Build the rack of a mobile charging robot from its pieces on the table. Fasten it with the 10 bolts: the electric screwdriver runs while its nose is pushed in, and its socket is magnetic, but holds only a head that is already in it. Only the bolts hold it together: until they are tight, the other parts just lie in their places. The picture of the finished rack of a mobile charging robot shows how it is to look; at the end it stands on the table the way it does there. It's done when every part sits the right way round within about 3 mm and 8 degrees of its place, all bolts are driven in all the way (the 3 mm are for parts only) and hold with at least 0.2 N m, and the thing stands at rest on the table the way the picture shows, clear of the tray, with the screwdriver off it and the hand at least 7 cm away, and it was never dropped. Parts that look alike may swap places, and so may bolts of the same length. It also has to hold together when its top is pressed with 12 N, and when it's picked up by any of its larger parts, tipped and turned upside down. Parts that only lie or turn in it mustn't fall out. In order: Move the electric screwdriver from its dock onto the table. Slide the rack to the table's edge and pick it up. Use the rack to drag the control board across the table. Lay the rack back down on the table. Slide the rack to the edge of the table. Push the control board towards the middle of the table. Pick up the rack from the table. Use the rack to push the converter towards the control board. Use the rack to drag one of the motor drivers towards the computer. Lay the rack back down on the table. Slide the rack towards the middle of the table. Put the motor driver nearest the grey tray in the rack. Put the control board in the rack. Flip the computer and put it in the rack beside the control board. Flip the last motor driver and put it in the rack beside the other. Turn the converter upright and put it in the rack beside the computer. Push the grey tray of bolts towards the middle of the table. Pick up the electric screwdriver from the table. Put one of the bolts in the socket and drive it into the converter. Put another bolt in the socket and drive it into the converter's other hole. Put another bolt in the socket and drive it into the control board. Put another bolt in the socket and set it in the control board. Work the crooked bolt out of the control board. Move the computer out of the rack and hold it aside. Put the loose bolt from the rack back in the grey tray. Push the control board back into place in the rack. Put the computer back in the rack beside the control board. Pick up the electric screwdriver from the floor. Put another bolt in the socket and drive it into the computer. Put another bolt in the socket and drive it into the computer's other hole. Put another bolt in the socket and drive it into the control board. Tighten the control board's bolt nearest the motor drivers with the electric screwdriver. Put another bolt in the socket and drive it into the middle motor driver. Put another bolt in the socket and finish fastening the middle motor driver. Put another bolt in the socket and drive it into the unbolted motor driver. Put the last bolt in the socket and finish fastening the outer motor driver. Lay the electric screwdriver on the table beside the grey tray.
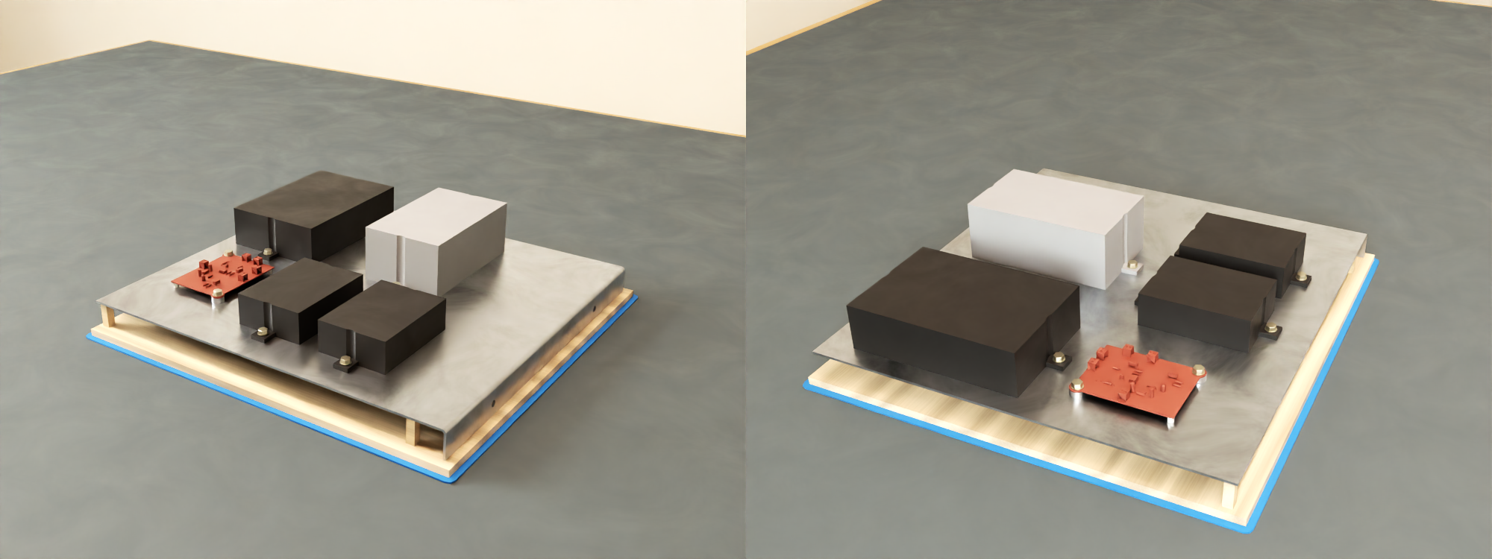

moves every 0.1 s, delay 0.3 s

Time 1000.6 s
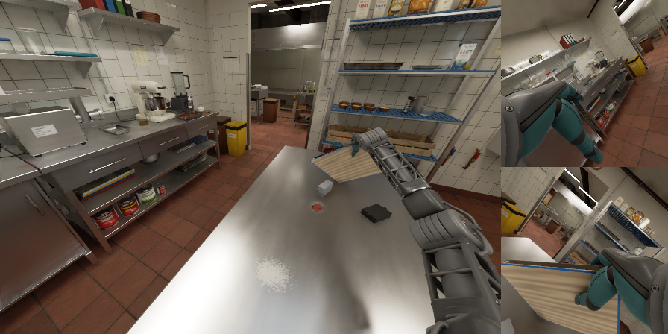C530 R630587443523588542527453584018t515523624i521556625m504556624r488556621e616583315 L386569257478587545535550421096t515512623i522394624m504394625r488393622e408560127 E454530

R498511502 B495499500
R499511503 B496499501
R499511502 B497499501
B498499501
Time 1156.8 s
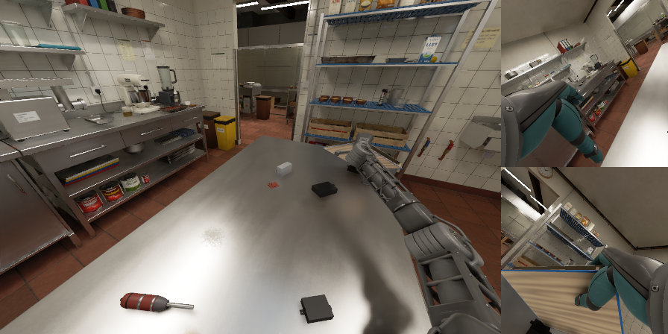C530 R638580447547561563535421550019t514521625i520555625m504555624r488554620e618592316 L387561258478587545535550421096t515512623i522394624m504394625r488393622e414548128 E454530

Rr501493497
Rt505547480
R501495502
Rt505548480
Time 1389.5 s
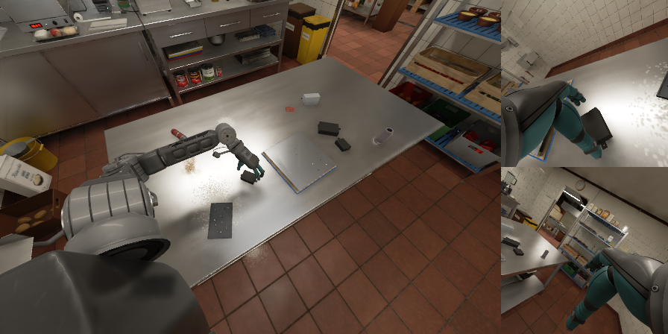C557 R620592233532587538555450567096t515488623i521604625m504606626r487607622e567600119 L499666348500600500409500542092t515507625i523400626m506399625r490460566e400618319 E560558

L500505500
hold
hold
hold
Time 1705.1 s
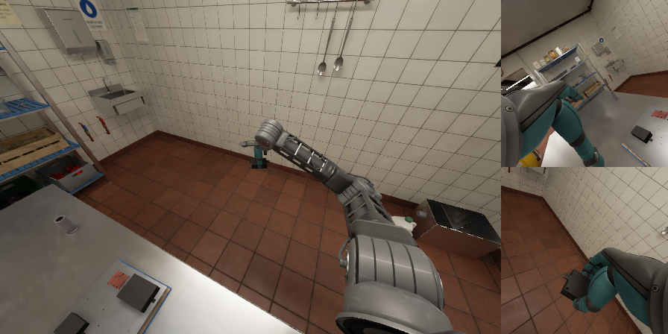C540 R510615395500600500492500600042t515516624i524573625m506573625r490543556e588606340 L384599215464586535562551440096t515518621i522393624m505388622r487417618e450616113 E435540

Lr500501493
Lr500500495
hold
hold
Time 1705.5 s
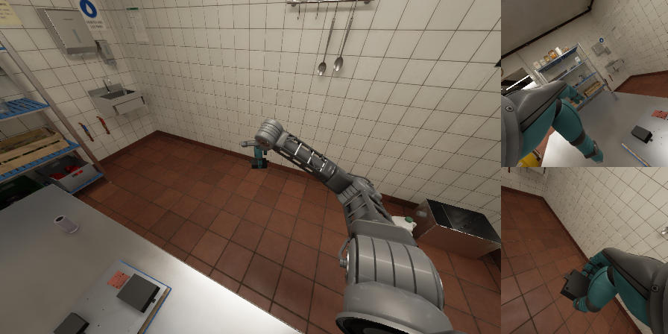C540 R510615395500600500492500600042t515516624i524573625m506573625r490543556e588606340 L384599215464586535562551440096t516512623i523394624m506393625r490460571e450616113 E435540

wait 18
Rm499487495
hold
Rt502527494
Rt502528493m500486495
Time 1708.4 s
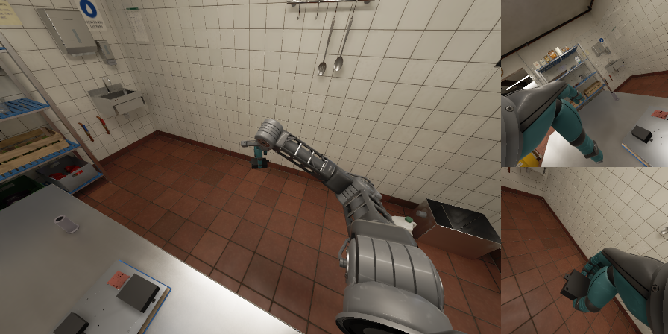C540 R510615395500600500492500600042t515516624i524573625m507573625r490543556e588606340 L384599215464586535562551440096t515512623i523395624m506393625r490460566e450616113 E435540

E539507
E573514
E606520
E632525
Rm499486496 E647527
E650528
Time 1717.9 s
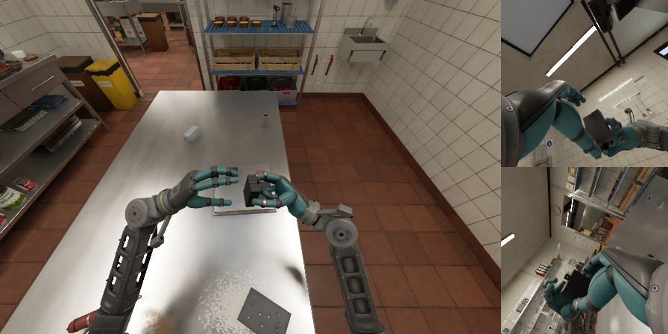C551 R500586301404478484482508598042t515516625i524573625m506573625r490543556e575645212 L485583298596522516479597489088t515505625i524402626m506401625r490460566e409641217 E500552

L515504502r500500503
L510502502500501499500t499515497
L504501501t500506498
L500500500500500500500
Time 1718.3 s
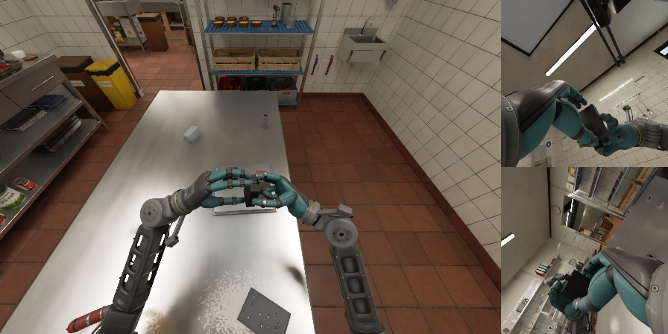C551 R500586301404478484482508598042t515516625i524573625m506573625r490543556e575645212 L492585299596522516480597489075t515496627i524406626m506405626r490460564e413642218 E500552

Lt500495500i500505500m500506500
Lt500487500i500511500m500512500
Lt500487500i500511500m500512500
Lt500488500i500510500m500511500
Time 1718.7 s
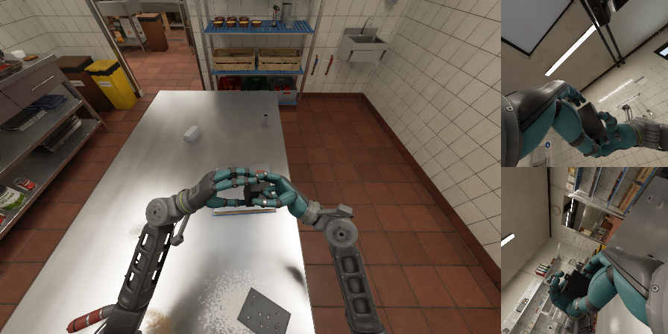C551 R500586301404478484482508598042t515516625i524573625m506573625r490543556e575645212 L494585299596521516481597489089t515505624i524401626m506402625r490460566e415642219 E500552

Lt500495500i500504500m500505500
Lt500499500i500499500m500501500
Rt503527494 Lt501481499i499507500m500508499r500500499
Lt502463493i499517498m500517496r500500497
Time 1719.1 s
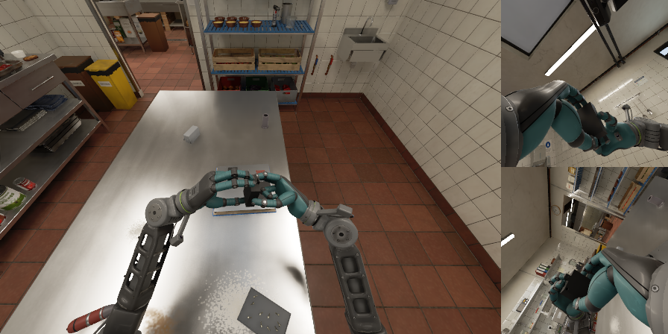C551 R500586301404478484482508598042t515516625i524573625m506573625r490543556e575645212 L494585299596521516481597489064t515493624i524414626m506414626r490460566e415642219 E500552

Rm499488497 Lt504452487i498524497m499524494
Lr500500497
Li499524497m499525494r500500497
Lt503459489i499522497m500522494
Rt502526494 Lt502466492i499517498m500518496r500500497
Ri499488497 Lt501474496i499513499m500514498r500499497
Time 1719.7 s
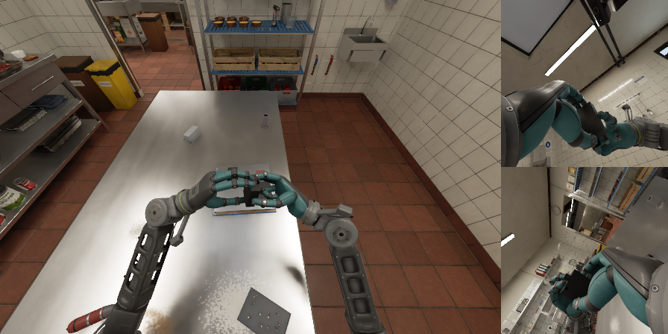C551 R500586301404478484482507598042t515516625i524573625m506573625r490543556e575645212 L494585299596521516480597489060t515490624i523415625m506415625r490460563e415642219 E500552

Lt500483499i500508500m500509499
Lt500488499i500505500m500507499r500499497
Rt501516498i499493499m500493498 Lt500491500i500503500m500505500r500499498
Rt500503500i500499500m500499500 Lt500488499i500505500m500506499r500499499
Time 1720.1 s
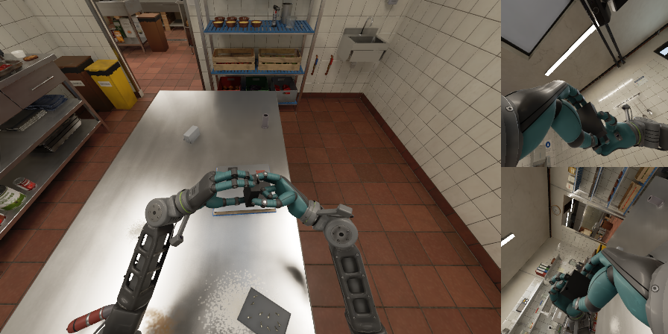C551 R500586301404478484482507598042t515516625i523573625m506573625r490543556e575645212 L494585299596521516480597489061t515491624i523415625m506415625r490459559e415642219 E500552

Rt500498500i500502500m500502500 Lt501478498i500510500m500511499
Rt500497500i500504500m500504500 Lt502464493i499517498m499518496r500500501
Rt501493500i500508500m500508500r500499502 Lt504452487i498523497m499524494
Rt501490499i500511500m500512500r500499505 Lt504454487m499523494r500499500
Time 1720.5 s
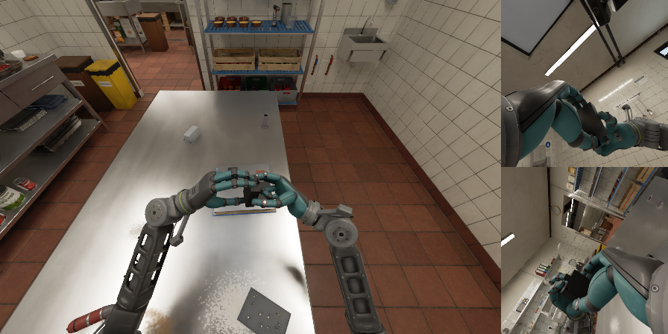C551 R500586301404478484482507598044t515515625i523574625m506574625r490543556e575645212 L494585299596521516480597489062t515492624i524414625m506415625r490458556e415642219 E500552

Rt500494500m500509500r500499505 Lt503457489i499520498m500521495r500499499
Rt500498500r500499505 Lt503461491i499518498m500519496
Rt500501500r500499505 Lt502469494i499515499m500516497r500500499
Rr500498504 Lt501477497i499511499m499512498
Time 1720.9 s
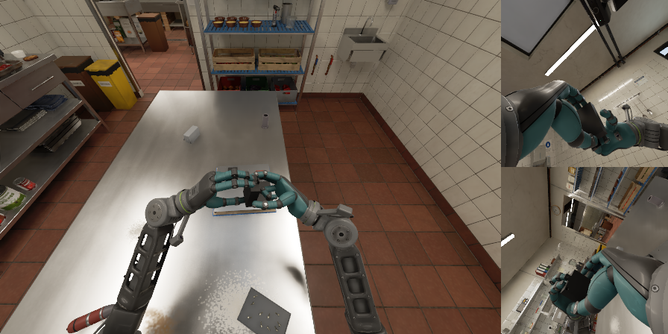C551 R500586301404478484482508598062t515507624i523584625m506584625r490542559e575645212 L494585299596521516480597489060t515491624i523415625m506415625r490457557e415642219 E500552

R503501501t500501500r500499503 Lt501483499i499507500m500508499
R512503502 Lt501487499i500505500m500506499
R523505504 Lt501489499i500504500m500505499
R532507505 Lt501483499i500506500m500507499
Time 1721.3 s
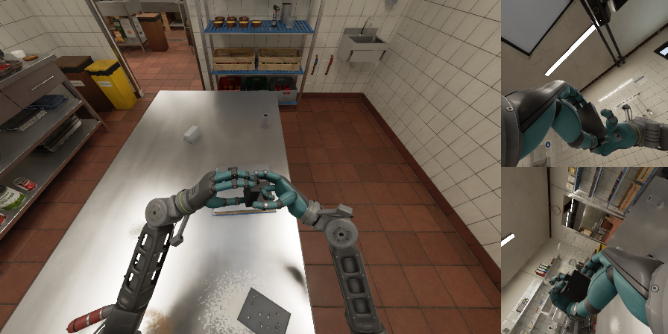C551 R500586301404478484482507598065t515507624i523586625m506587625r490540565e575645212 L494585299596521516480597489061t515491624i524415625m506415625r490457556e415642219 E500552

R534508505t500496500i500504500m500504500 Lt501473496i499512499m500513497r500500501
R528506504 Lt503460491i499519498m499520496
R519504503 Lt503457490i498520498m499521495
Lt503459491
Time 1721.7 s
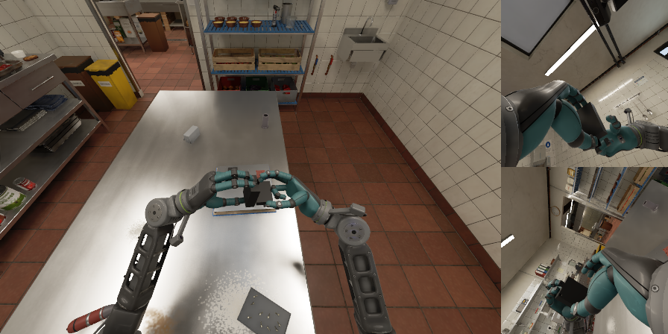C551 R510589302404478484482508598065t515507624i523586625m506587625r490540566e579645210 L494585299596521516480597489062t515492624i524415625m507415625r490457556e415642219 E500552

R502501501 Lt503463492i499518498m500519496r500500499
Lt502467494i499515499m500516497
Lt502473496i499512499m500513498
Lt501479498i499509500m500510499
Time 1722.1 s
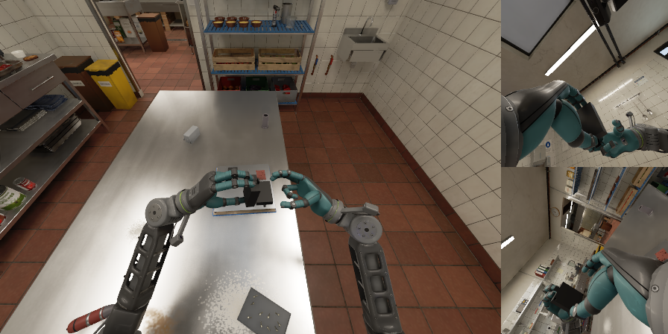C551 R516590303404478484482508598072t515503624i524590625m506590625r490540566e582644209 L494585299596521516480597489061t515491624i524415625m506415625r490457556e415642219 E500552

Lt501483499i500507500m500509499
hold
Lt501479498i499509500m499510499
Lt502469495i499514499m499515497
Lt503457489i498521497m499521495
Lt504455488i499522497m500522494
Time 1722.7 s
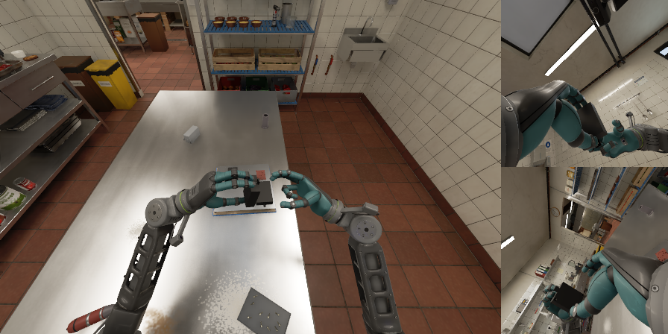C551 R516590303404478484482508598072t515503624i524590625m506590625r490540566e582644209 L494585299596521516480597489062t515492625i524415626m507415625r490457556e415642219 E500552

Lt503457489i499521497m500521495
Lt503461491i499519498m500519496
Lt502467494i499516499m499517497
Lt502474496i499512499m499513498
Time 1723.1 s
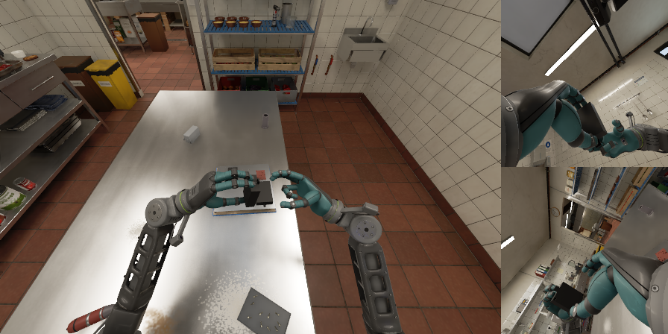C551 R516590303404478484482508598072t515503624i524590625m506590625r490540566e582644209 L494585299596521516480597489060t515491624i524415625m506415625r490457556e415642219 E500552

Lt501481498i499509500m499510499
Lt501486499i499506500m500507499
Lt501487499
Lt501482498i499508499m500509498
Lt501471496i499513499m500514497r500500501
Lt503458490i499520497m500520495
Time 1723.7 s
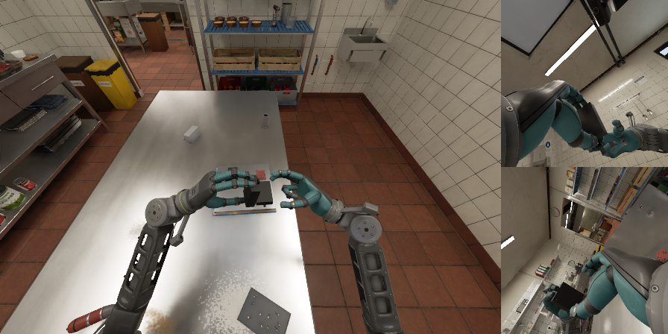C551 R516590303404478484482508598072t515503624i524590625m506590625r490540566e582644209 L494585299596521516480597489062t515492624i524415626m506415626r490457556e415642219 E500552

Li499520498
Lt503460491i499519498
Lt502463492i499517498m499518496r500500499
Lt502467494i499515499m499516497
Lt501474496i499512499m499513498
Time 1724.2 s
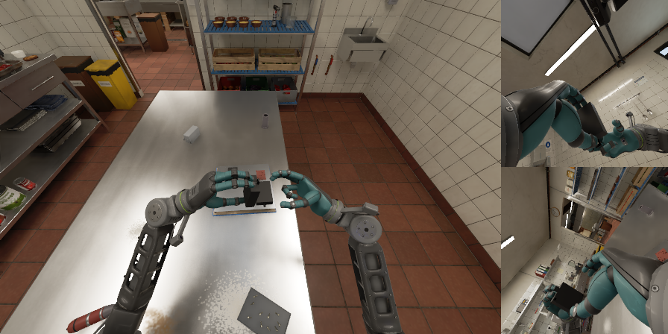C551 R516590303404478484482508598072t515503624i524590625m506590625r490540566e582644209 L494585299596521516480597489060t515491624i524415625m507415625r490457557e415642219 E500552

Lt501480498i499509500m500510499
Lt500484499i499507500m500508499
Lt500485499i499506500m500507499
Lt501481499i499508500m499509499
Lt502472496i499512499m499513498
Lt503460491i499519498m499519496r500500501
Lt504454487i499522497m500523494
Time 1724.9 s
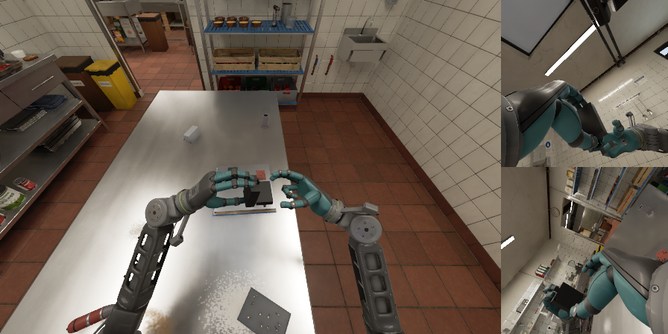C551 R516590303404478484482508598072t515503624i524590625m506590625r490540566e582644209 L494585299596521516480597489062t515492624i524415625m507415625r490457556e415642219 E500552

Lt503457489m500522495
Lt503460491i499520498m500520496r500500499
Lt502465493i499517499m499517497
Lt501473496i499513499m499513498
Lt501481498i499509500m500510499
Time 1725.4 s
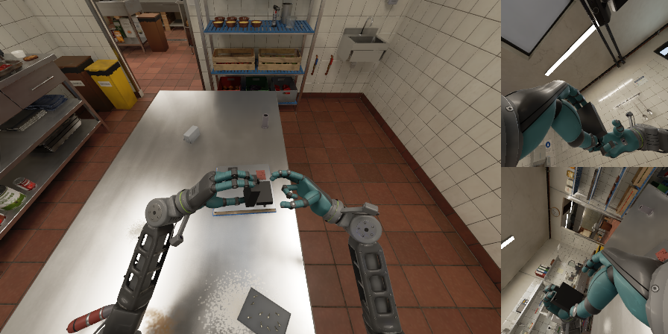C551 R516590303404478484482508598072t515503624i524590625m506590625r490540566e582644209 L494585299596521516480597489060t515490624i524415625m506415625r490457557e415642219 E500552

Lt501486499i499507500m500508499
Lt500488499i500506500m500507499
Lt501483498i500508499m500509498r500500501
Lt502472496i499513499m500514497
Lt503457490i498520498m499521495
Lt503455488i498521497m499521495
Lt503457489i499520497
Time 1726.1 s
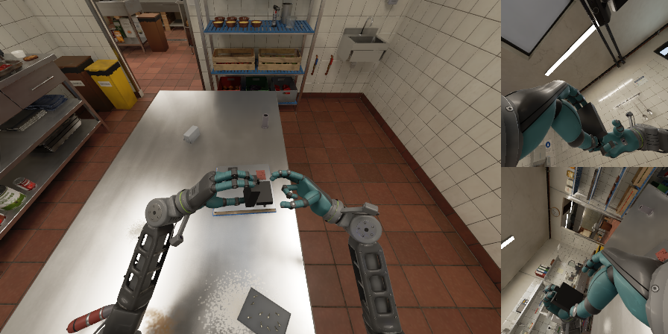C551 R516590303404478484482508598072t515503624i524590625m506590625r490540566e582644209 L494585299596521516480597489062t515492624i524415626m506415626r490457556e415642219 E500552

Lt503461491i499519498m500519496
Lt502465493i499516499m500517497r500500499
Lt501473496i499512499m500513498
Lt501480498i499509500m500510499
Lt501484499i500507500m500508499
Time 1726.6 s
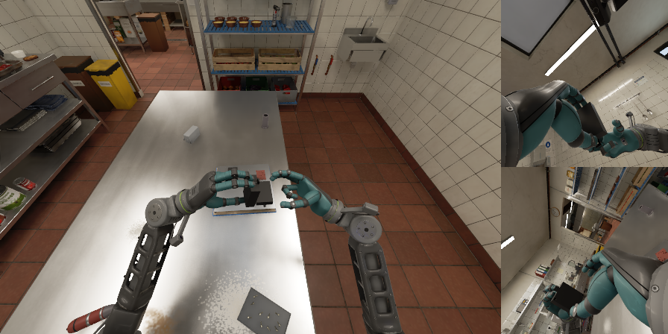C551 R516590303404478484482508598072t515503624i524590625m506590625r490540566e582644209 L494585299596521516480597489061t515491624i524415625m506415625r490457556e415642219 E500552

Lt500487499i500506500m500507499
Lt501485499i500507500m500508499
Lt501475497i499511500m500512498r500500501
Lt503463492i498517498m499518496
Lt503457489i498521497m499521495
hold
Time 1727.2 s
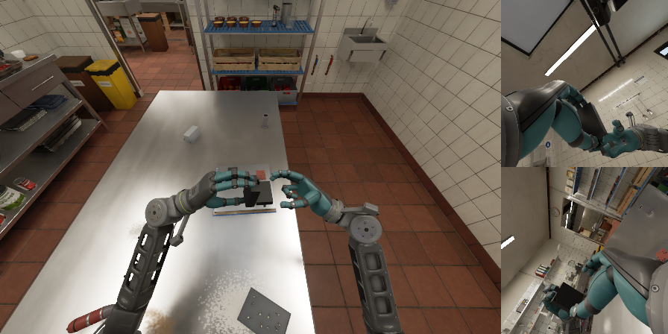C551 R516590303404478484482508598072t515503624i524590625m506590625r490540566e582644209 L494585299596521516480597489062t515492624i524415626m507415626r490457555e415642219 E500552

Lt503461491i499519498m500520496
Lt502465493i499517498m500517496r500500499
Lt502472495i499513499m500514497
Lt501479497i499509499m500510498
Lt501482498i500508499m500509498 E501500
Li500508500 E506495
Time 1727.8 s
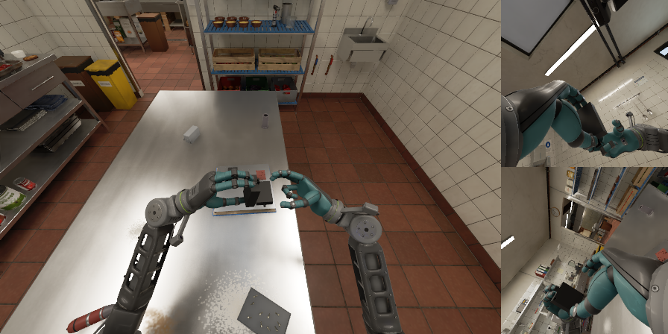C551 R516590303404478484482508598072t515503624i524590625m506590625r490540566e582644209 L494585299596521516480597489061t515491624i524415625m506415626r490457556e415642219 E500552

E511491
Lm499509499 E511491
hold
hold
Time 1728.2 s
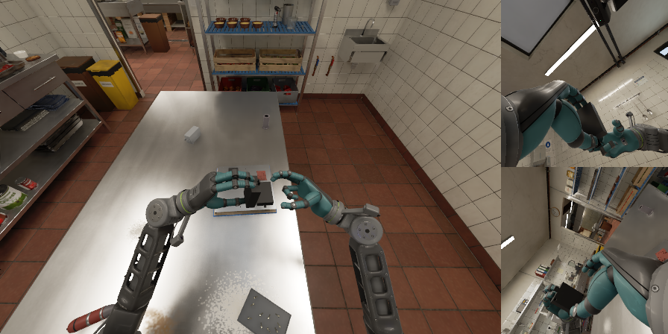C551 R517590303404478484482508598072t515503624i524590625m506590625r490540566e582644208 L494585299597521515480597489062t515492624i524415625m507415625r490457555e415642219 E501552

hold
hold
hold
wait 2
Lt502473497i499512499m500513498r500500501
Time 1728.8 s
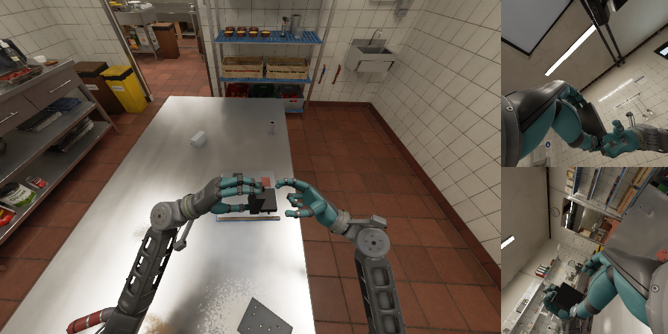C551 R521596302403478488486508599072t515503624i524590625m506590625r490540566e583650204 L499591298597521511480597490061t515491624i524415625m506415625r490457556e416648222 E503550

Lt503463493i498518498m500518496
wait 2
Lt502465493i499517499r500500499
Lt502467494i499515499m500516497
Lt502470495i499514499m500515498
Lt502473496i499513499m500514498
Lt502474496i499512499m499513498
Lt501476497i499511499m499512498
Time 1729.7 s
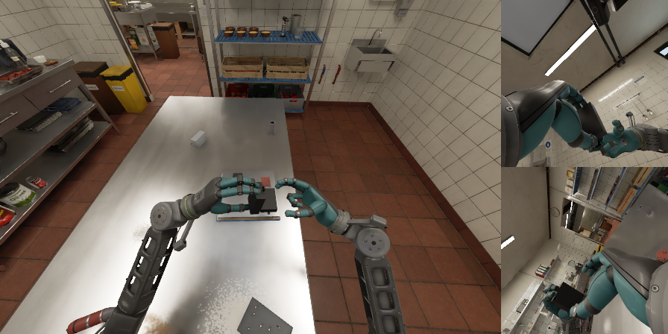C551 R521596302403478488486508599072t515503624i524590625m506590625r490540566e583650204 L499591298597521511480597490061t515491624i523415626m507415625r490457556e416648222 E503550

hold
Lt501477497
hold
Lt501475497
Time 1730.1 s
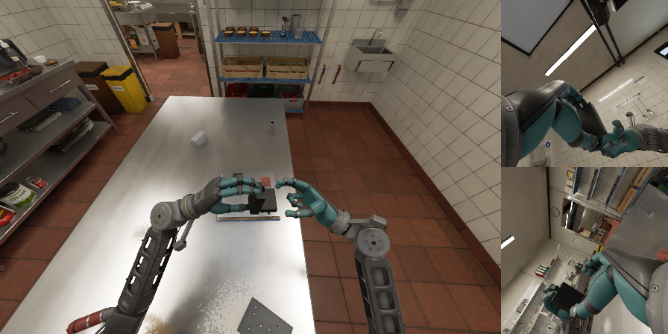C551 R521596302403478488486508599072t515503624i524590625m506590625r490540566e583650204 L499591298597521511480597490061t515491624i523415625m506415625r490457555e416648222 E503550

Lt501473496i500513499m500514497
Lt501472495
Lt501471495i499514499
Li499513499
Lt502472496
Lt501473496m500513498
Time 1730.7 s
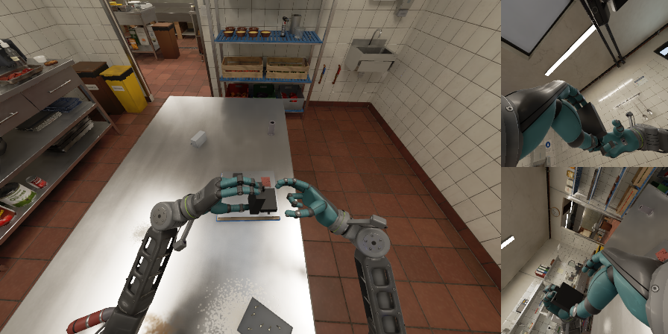C551 R521596302403478488486508599072t515503624i524590625m506590625r490540566e583650204 L499591298597521511480597490061t515491624i524415625m506415625r490457555e416648222 E503550

Lt501474496i499512499
Lt501475497i499511500m500512498
Lt501476497
hold
Lt501475497
Lt502472496i499513499m500513498
Lt502471496m500514498
Lt502469495i499514499m500515497
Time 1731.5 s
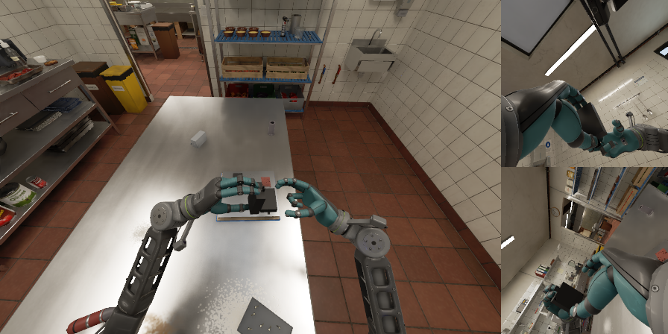C551 R521596302403478488486508599072t515503624i524590625m506590625r490540566e583650204 L499591298597521511480597490061t515492624i523415626m506415625r490457555e416648222 E503550

hold
Lt502470495
hold
Lt502471496
Li499513499m499514498
Lt502472496
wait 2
Lt501473496i500512499m500513497
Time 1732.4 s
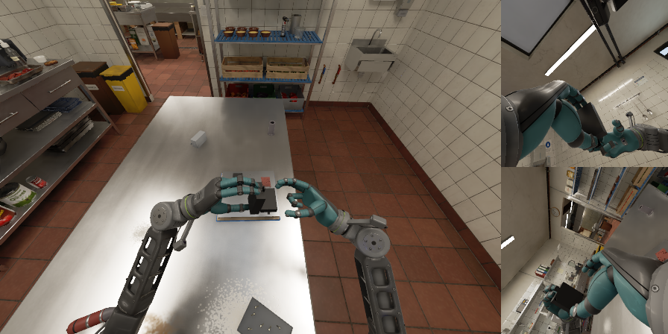C551 R521596302403478488486508599072t515503624i524590625m506590625r490540566e583650204 L499591298597521511480597490061t515491624i523415626m506415625r490457555e416648222 E503550

L500500501
R502500501501500498500 L498500508498499501500m500513498
R504499503502501496500 L495501517496497503500
R508498506504502492500 L491502531492494506500t501474496e481488519
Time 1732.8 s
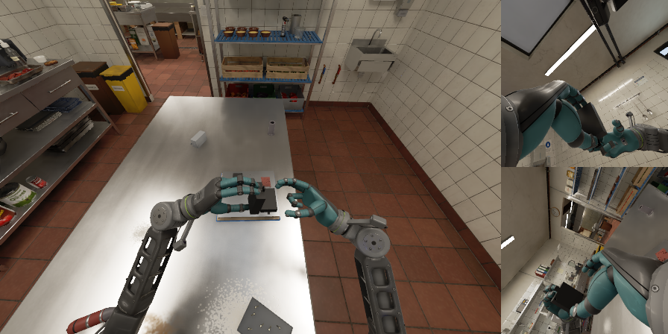C551 R521596302403478488486508599072t515503624i524590625m506590625r490540566e583650204 L499591298597521511480597490061t515492624i524415626m506415625r490457555e416648222 E503550

R510498507505502489500 L488502541489493509500
R513498508507502486500 L485501548488491510500m500512498
R514498508507502485500 L484501551487491510500t502475497i499511499
R514497508507503485500 L485503552487491510500
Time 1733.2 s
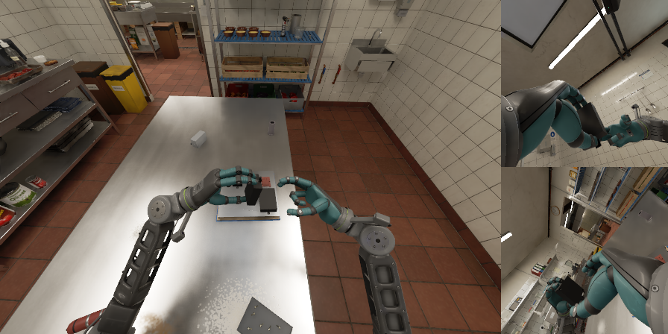C551 R523596303402486489489505599072t515503624i524590625m506590625r490540566e585649206 L496592307595528514475595481061t515491624i524415626m506415626r490457555e413646226 E503550

R513497508507503485500 L485503552487490511500
R513497509508502485500 L485504550487490511500
R514497509508502485500 L486505548487490511500
R514498508507503484500 L489508545486490511500
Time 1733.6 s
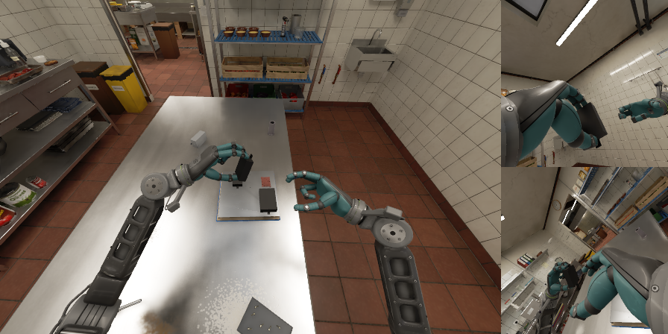C551 R529596307401507492492497600072t515503624i524590625m506590625r490540566e593645211 L490594328588544518466585460061t515491624i524415625m507415626r490457555e404636239 E503550

R514498508507503484500 L491510542486490511500t502474497m499513498
R513497508508503485500 L494513538487490511500t502474496i499512499
R513498508508503485500 L496515534487490511500t502473496
R513498508507503485500 L499518529488490511500t502472496
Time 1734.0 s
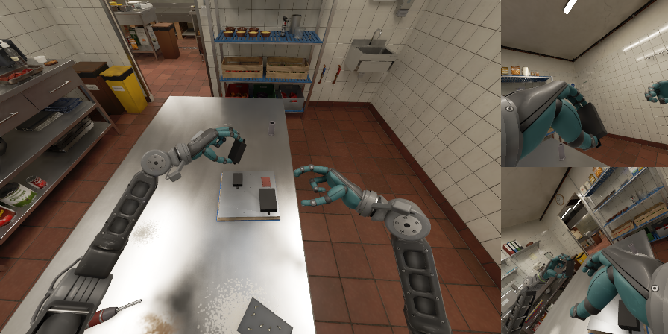C551 R535596310405530498494487599072t515503624i524590625m506590625r490540566e601640216 L484597347577561519460569440061t515491624i524415625m507415626r490457555e399624252 E503550

R513498508507502485500 L502520524490489512500i499513499m500514497
R512498508507502485500 L505522520492488513500
R512498508508503484500 L506523517492487513500
R512498508508503484500 L508526514492487513500
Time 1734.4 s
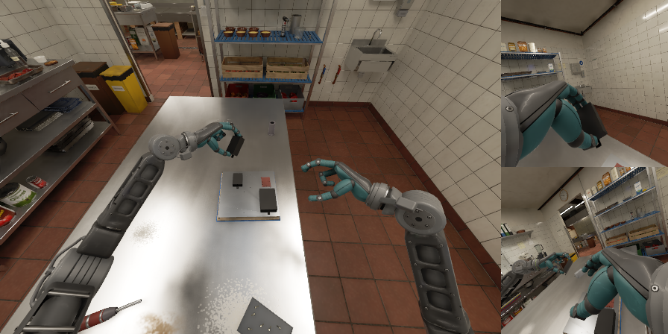C551 R540596314413549506494478597072t515503624i524590625m506590625r490540566e607635220 L482604361564575517461551423061t515491624i523415625m506415626r490457555e401615261 E503550

R512498508507502485500 L511528510492487513500
R512498508507502485500 L513531507492487513500
R512498508507503485500 L515533504493488513500
R512498508508503485500 L516535502492488513500m500513498e523497509
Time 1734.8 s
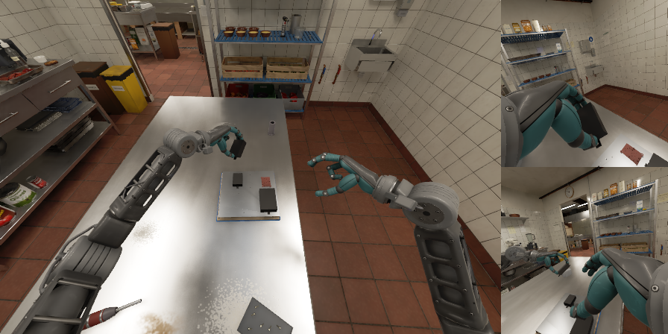C551 R546596318426566515491469595072t515503624i524590625m506590625r490540566e613630223 L484615368547587517468534412061t515491624i523415625m506415625r490457555e405610266 E503550

R512499507508503485500 L517535501492487513500
R512499507508503485500 L517535502492487513500
R512499508507503484500 L517537502492488513500
R512499508507502484500 L516536502492488513500
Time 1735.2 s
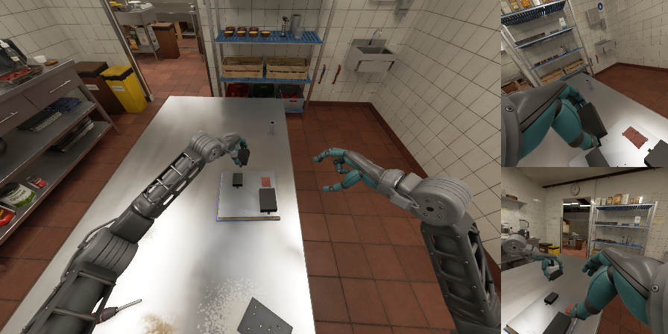C551 R552596322442578525487461591072t515503624i524590625m506590625r490540566e617624225 L490629369527595512479518404061t515491624i523415625m506415625r490457555e414610270 E503550

R511499508507502485500 L515535502493488512500
R511499507508503485500 L511534501495490510500
R511500507508503485500 L508532500497494507500
R510500506506502488500 L504531500498497503500
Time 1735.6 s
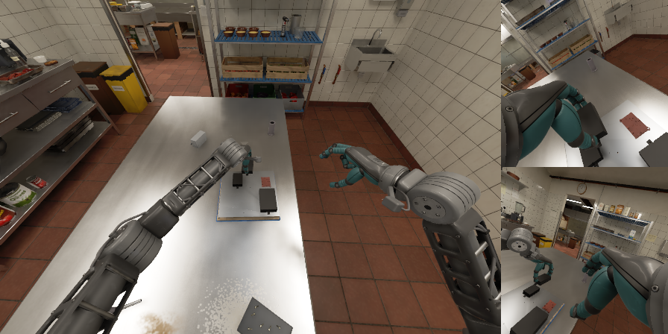C551 R557596325462585536481455587072t515503624i524590625m506590625r490540566e620620226 L496645370508600504495504400061t515491624i523415625m506415626r490457555e429608274 E503550

R507500505505501491500 L502530500
R505500504503501493500 L500528500
R503501502502501496500 L500523499t501473496
R502500501501501498500 L500514499i500512499
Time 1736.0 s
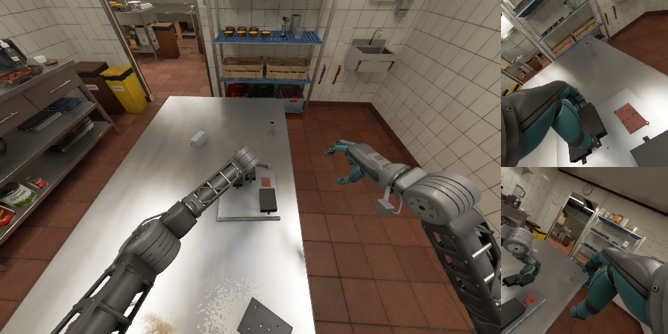C551 R562595328479587545475451584072t515503624i524590625m506590625r490540566e622617226 L498658370500600499503499400061t515491624i523415625m506415626r490457555e441608275 E503550

L501505500
hold
hold
Lt502474497
